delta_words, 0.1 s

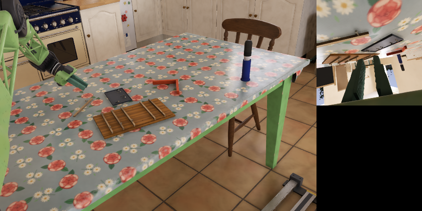R -383 565 1193, 80 57 -18, 22 0 97, 19. Base. Camera 633, -4 50 87, 100 7 0

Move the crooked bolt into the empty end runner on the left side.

R left 12 down 23 near 4 cw 8 close 7 B500500500
